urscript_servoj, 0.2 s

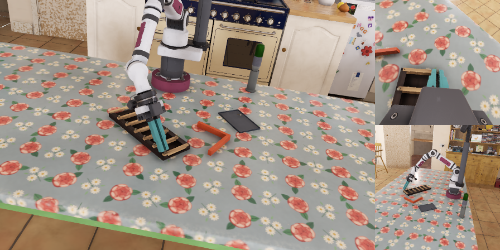R joints 5 55 86 51 40 -116, 543 71 41, 35 46 -82, 77 -64 -3, 6. Camera 1395 191 644, -86 -6 -51, -13 98 12
servoj([0.0914, 0.9566, 1.5093, 0.8908, 0.6987, -2.0246])
rq_move(235)

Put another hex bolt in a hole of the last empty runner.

servoj([0.0915, 0.9569, 1.5126, 0.8849, 0.6929, -2.0189])
rq_move(238)
